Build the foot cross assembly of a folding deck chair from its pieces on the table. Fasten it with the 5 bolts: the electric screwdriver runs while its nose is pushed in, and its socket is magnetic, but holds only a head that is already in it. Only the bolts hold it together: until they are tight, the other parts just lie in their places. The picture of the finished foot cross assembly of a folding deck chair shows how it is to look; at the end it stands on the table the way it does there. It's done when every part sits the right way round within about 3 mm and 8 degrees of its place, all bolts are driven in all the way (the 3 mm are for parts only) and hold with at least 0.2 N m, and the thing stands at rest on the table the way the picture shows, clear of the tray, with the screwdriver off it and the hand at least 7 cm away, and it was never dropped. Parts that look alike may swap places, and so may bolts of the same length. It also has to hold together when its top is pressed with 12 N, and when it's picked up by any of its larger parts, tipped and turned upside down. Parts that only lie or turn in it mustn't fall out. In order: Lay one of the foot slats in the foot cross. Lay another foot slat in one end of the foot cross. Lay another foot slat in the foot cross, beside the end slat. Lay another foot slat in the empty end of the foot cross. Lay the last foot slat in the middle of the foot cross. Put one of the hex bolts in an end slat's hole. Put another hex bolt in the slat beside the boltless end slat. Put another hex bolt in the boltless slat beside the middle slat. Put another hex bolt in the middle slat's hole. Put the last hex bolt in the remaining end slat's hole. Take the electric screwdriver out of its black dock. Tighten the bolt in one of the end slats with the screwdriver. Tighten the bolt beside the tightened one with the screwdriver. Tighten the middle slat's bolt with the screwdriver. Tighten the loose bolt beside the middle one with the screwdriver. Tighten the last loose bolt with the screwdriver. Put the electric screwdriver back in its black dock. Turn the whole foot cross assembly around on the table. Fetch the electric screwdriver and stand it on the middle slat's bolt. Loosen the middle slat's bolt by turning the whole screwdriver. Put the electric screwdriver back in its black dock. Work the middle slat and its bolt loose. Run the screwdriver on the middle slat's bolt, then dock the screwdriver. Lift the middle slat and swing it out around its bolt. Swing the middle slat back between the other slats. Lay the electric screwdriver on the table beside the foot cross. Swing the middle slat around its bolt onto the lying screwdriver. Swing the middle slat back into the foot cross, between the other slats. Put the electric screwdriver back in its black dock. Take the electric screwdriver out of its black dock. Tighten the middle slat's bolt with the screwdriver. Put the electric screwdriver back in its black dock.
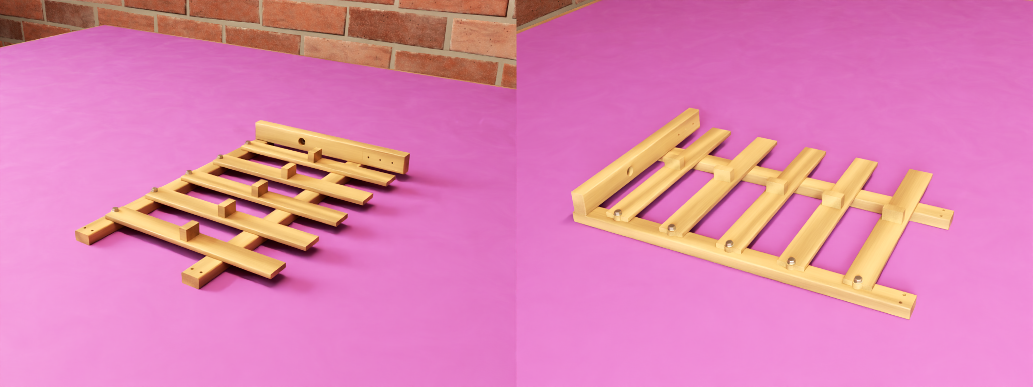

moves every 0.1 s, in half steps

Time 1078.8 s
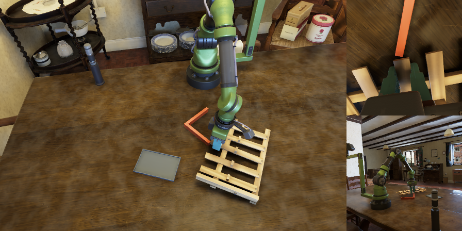C548 R540680376495600503543500590022e536569430

R517502492
R514504495499500499500
R511506498
R506506497499500499500
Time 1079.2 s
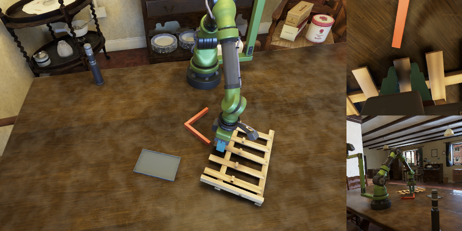C548 R543681375496600502543500590022e537569429

R503506497499500496500
R501506499499500496500
R500506500499500496500
hold
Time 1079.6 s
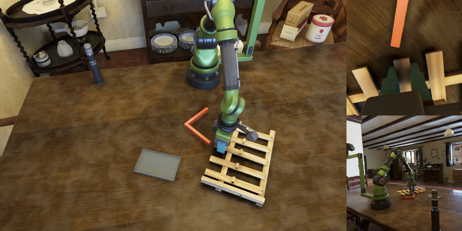C548 R543683375499600501543500590022e536570429

R497502500499500499500
R500502500499500499500
hold
R500500500
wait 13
R500500500499500499515
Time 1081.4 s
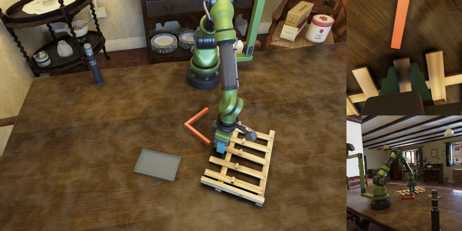C548 R543683375500600500543500590022e536570429

R500500500500500497514
hold
R500500500500500500500
hold
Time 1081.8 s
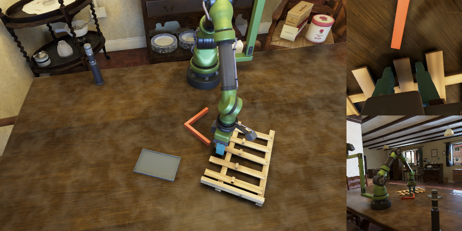C548 R543683375500600500543500590036e535570429

hold
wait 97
R500496500
R497490500500502500500
R491472505499504499500
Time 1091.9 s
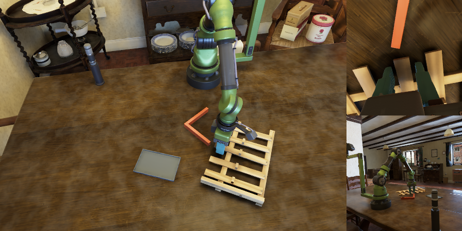C548 R543682375500600500544500590036e535569429

R484454512499508496516
R474438522497516494500
R461428531495524491500
R449424539493530490500
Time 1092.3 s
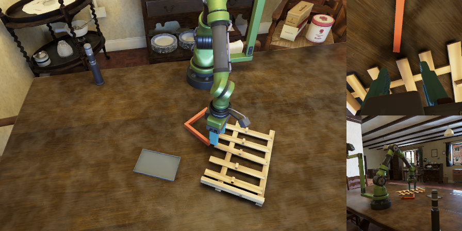C548 R537669379505600497554500584052e532562441

R442422543492534488500
R439424543492534488500
R439426546492534488500
R439428546490534490500
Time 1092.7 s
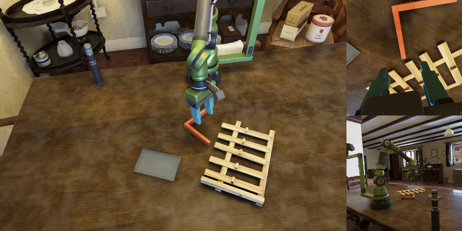C548 R524652389512599487574500567052e531554461

R436426546489534491500
R435428544488534492500
R436432543488534492500
R439440540489534494500
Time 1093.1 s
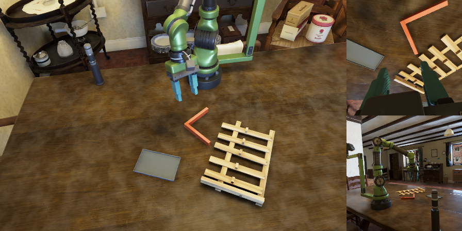C548 R510636399513596474589500546052e535552479

R439452540489534494500
R438470539487534495500
R438484539486534497500
R435494542486534497500
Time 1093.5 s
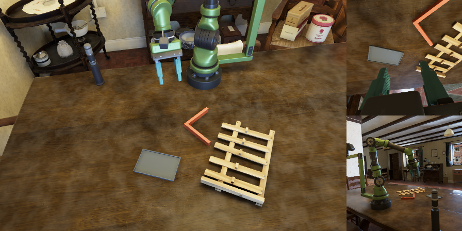C548 R496628408508592462598500521052e539553488

R431498543486534500500
R431498543486534500500
R432496544486534500500
R432496544486534502500
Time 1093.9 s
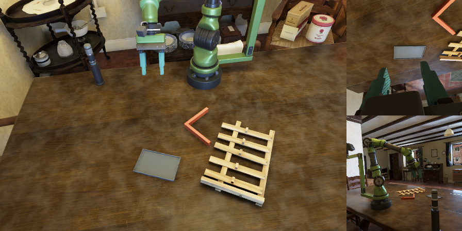C548 R481627418498587451600499494052e541554491

R429496544486534502500
R429498544486534502500
R431498543486534505500
R432496544487534507500
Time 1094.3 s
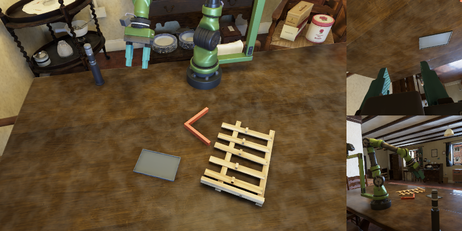C548 R465627427482581444595500469052e542554491

R430494546487534507500
R430494546487534507500
R430496548488534508500
R432498550488534508500
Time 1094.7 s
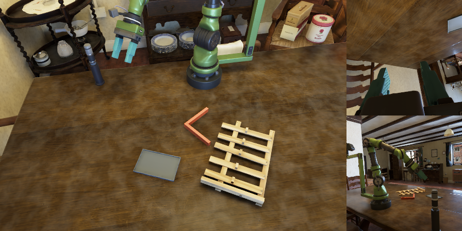C548 R450625438463574443584500445052e540553490

R433498549487534509500
R433496549488534511500
R433496549491534511500
R430496548490534512500
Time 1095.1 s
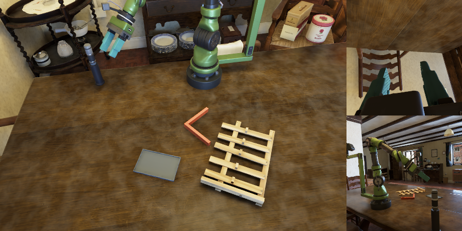C548 R436625447446566448569499428052e536553487

R430500548490534512500
R432500550492536512500
R432496553494536514500
R432498553494534514500
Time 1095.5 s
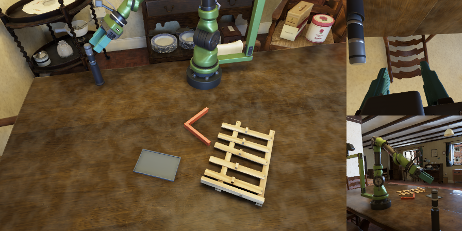C548 R419624460426556463545500411052e528553479

R430502551494534514500
R435508547497532514500e445512450
R443520545497530514500
R456534535497524511500
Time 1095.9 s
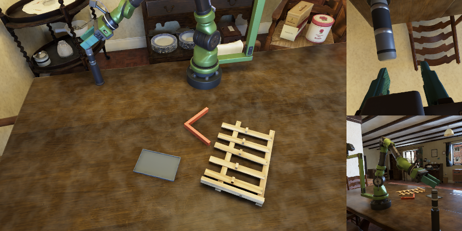C548 R405627471414547481522500402052e516555467

R471542524498516507500
R484548512500508506500
R494550505500504503500
R499546501
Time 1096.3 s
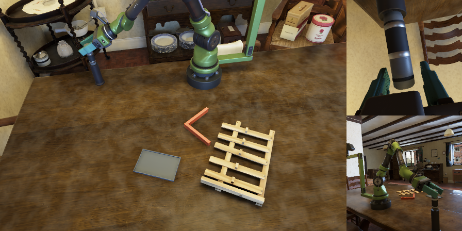C548 R401637475411544488514500401052e505562456

R500540500e469526469
R500532500
R499522499e482520475
R499514499
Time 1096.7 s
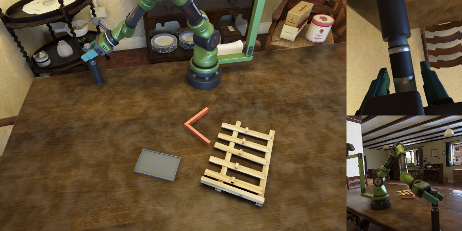C548 R401644475411544488514500401052e499567450

hold
R500502500
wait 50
R500500500500500500460
R500500500500500500460
R500500500500500500460
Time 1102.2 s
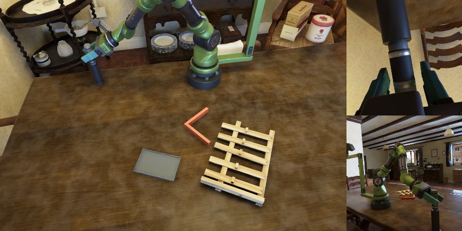C548 R401645475411544488514500401052e499567450

hold
R500500500500500500460
R500500500500500500490
R500500500500500500490
R500500500500500500490
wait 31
R500498500
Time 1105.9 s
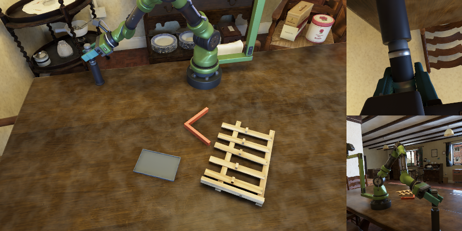C548 R401645475411544488514500401034e499567450

R500494500
R501480501
R501460501
R501442499
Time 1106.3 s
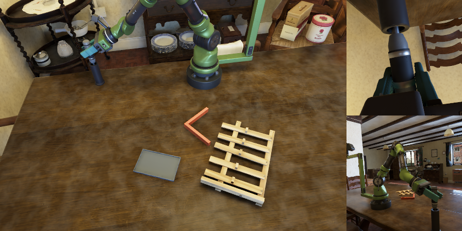C548 R401639475411544488514500401034e502565452

R501432499
R500426500
R499426501
R503436497500498500500
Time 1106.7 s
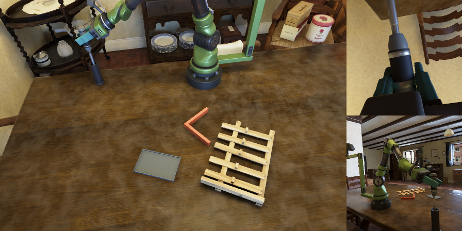C548 R401624475411544488514500401034e514557462

R507450490500496500500
R515464475499492501500
R527480456499486501500
R542494434500480500500
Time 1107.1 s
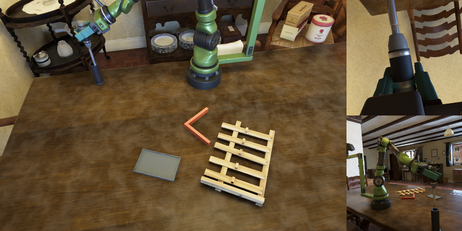C548 R406617467412544480522500402034e522554471

R553502416500476500500
R561506407500472500500
R567506408500470500500
R568506409500470500500
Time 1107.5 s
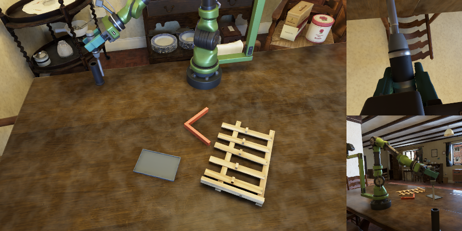C548 R419618447418543462542500409034e531552481

R568506409500470500500
R571506409500468500500
R574506412500468500500
R575506416500468500500
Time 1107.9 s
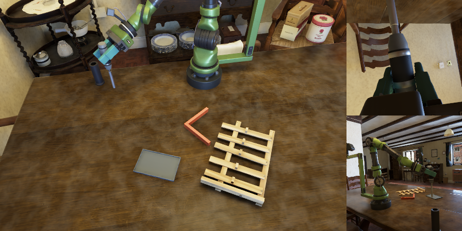C548 R435620428429543444562500421034e535553488

R576506418500468500500
R579506421500470500500
R581506422500470500500
R583506425500468500500
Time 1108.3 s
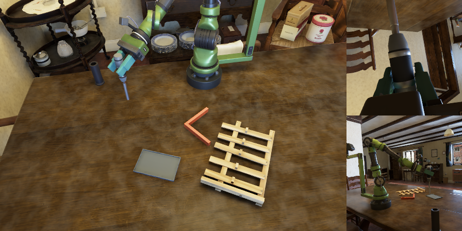C548 R453621410444544429579500438034e536553491

R587506427500468500500
R589504428499468499500
R590504432499468499500
R591504434500468500500
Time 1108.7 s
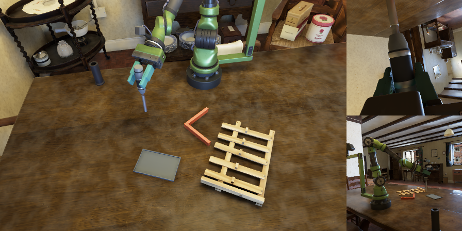C548 R473622395463543418591500459034e535554492

R593504435500468500500
R594504437500468500500
R597506440500468500500
R600508445500470500500
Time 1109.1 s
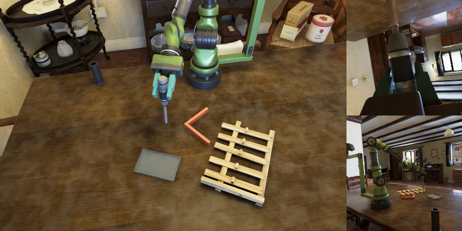C548 R494623381484544411598500482034e534553488

R598510450500470500500
R598508453500468500500
R601506455500468500500
R601504458499470499500
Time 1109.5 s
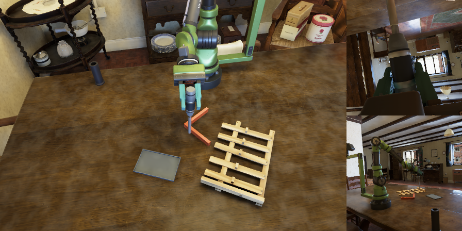C548 R516625370505544410600500506034e533552481

R602504460499470499500
R605506463500468500500
R606506464500468500500
R606508467500470500500
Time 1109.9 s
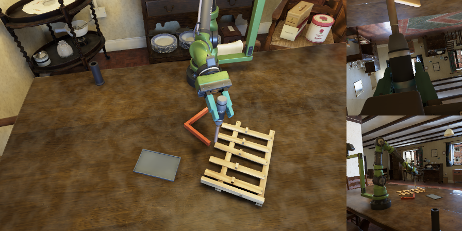C548 R537627363524543413596500527034e534552472

R604506468500470500500
R606504473499470501500
R608506476500472500500
R608514478500472500500
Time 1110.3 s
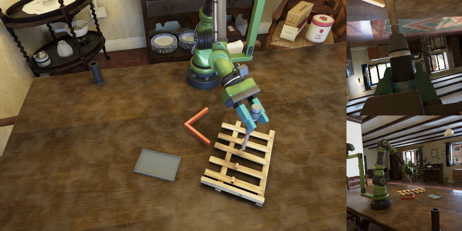C548 R564629356545544422587500550034e536554462

R603524481500472500500
R591532483499476499500
R571538488499480499500
R547536492500486500500e523518457
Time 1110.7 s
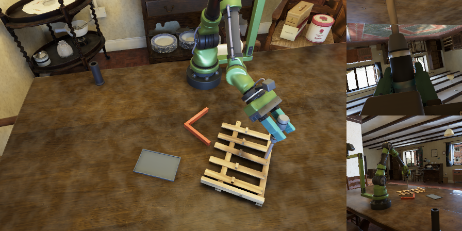C548 R582636352558543431577500564034e541558450

R524528497
R508520500500498500500
R500512500
R499506499
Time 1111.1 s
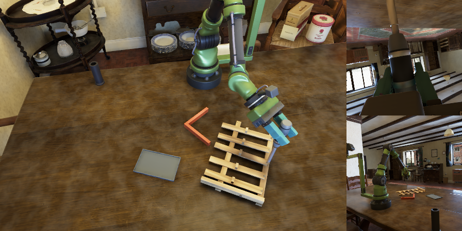C548 R585640352559543432575500566034e543560445

hold
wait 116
R497500500
R497502500501500501500
R497504500
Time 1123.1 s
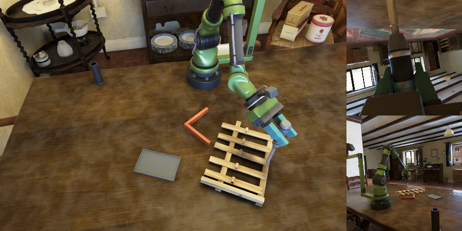C548 R584641352559544432576500566034e543560445

R500504500
R499504501
R499506501
R500506500
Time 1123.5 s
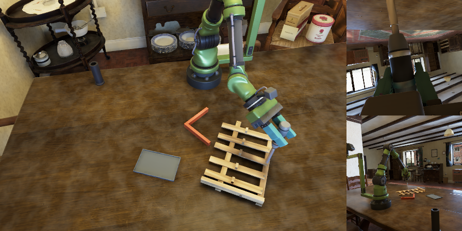C548 R584642352559544432576500566034e543560444

R500506500
R501510501
R501512501
R501512501
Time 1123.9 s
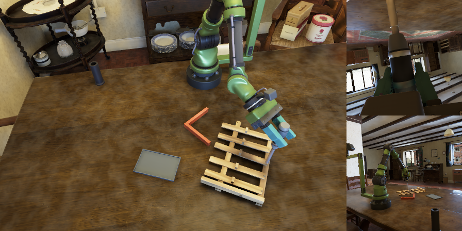C548 R584643352559544432576500565034e544561444

R501514501
R500514500
hold
hold
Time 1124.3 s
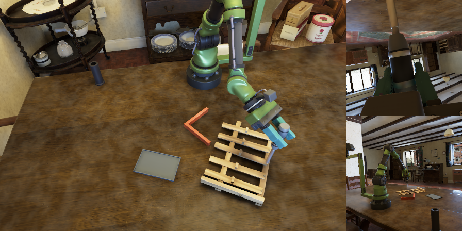C548 R584644352560544433575500566034e544561443

hold
hold
hold
hold
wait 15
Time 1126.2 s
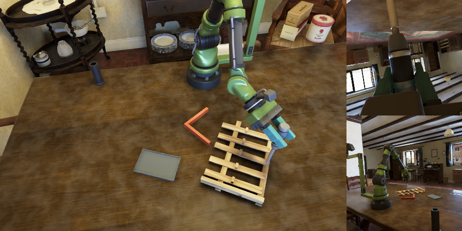C548 R584644352559544432576499566034e544561443

hold
hold
hold
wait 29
R500508500
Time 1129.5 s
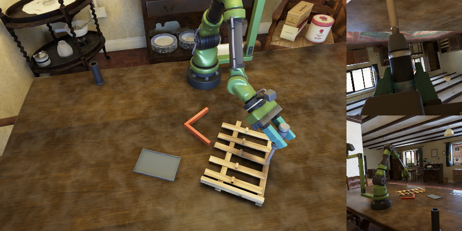C548 R584644352559544432576500566034e544561443

R500506500
R500502500
R500502500
R500502500
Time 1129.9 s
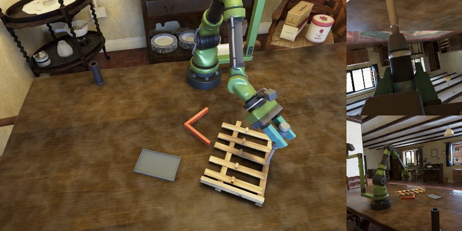C548 R584643352559544432576500566034e544561444

R500502500
R500502500
hold
hold
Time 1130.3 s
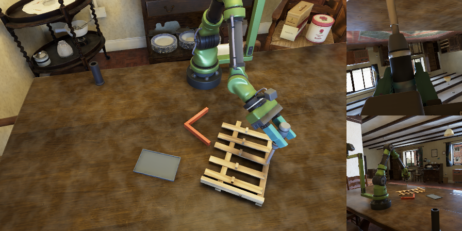C548 R584643352559544432576500566034e544561444

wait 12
R499504501500500500509
hold
hold
R500504500
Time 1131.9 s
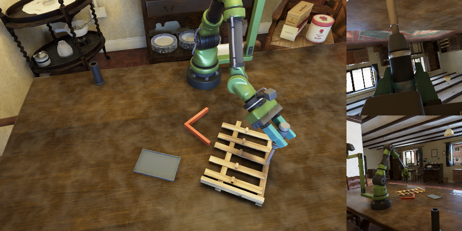C548 R584643352559544432576500566034e544561444

hold
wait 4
R500506500
R499510501
R499516501
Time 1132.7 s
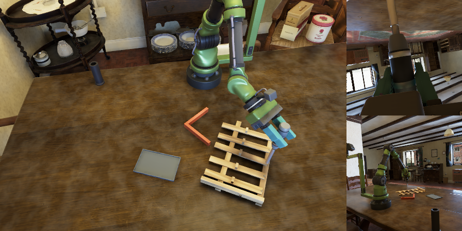C548 R584643352559543432576500566034e544561443

R499524501
R499526501
R500526500
R500500500500500500500
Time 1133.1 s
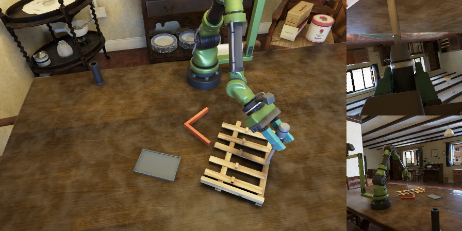C548 R584647352559543432576500566034e544562441

hold
hold
hold
hold
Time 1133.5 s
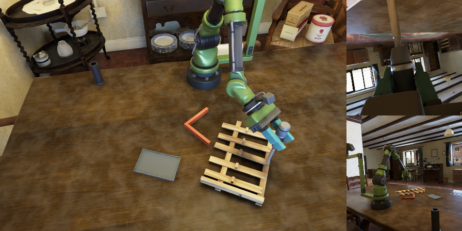C548 R584646352559543432576500565034e544562441

hold
hold
hold
hold
hold
hold
R500498500
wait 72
R500500500
R501502501
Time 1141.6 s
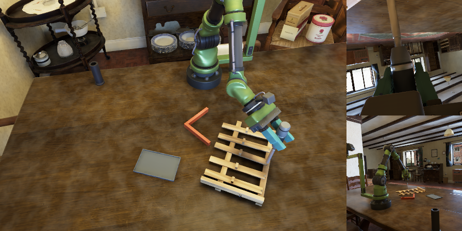C548 R584646352559543432576500565034e544562441

R500504503
R500506503
R499508501
R499510501501500501500
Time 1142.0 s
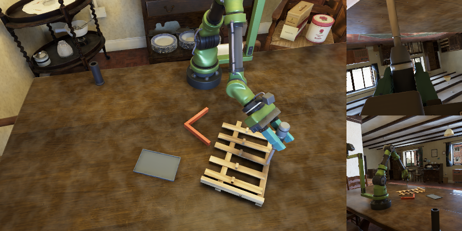C548 R584647352559543432576500565034e544562441

R499514501
R499514501
R500512500
hold
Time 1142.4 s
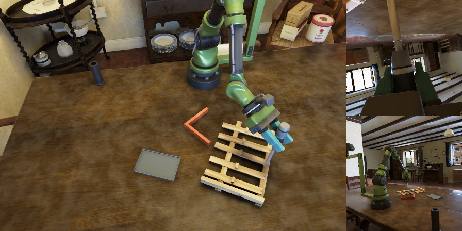C548 R584648352559543432576500565034e545563440

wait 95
R500508503
R500510503
R500512503
R500514503
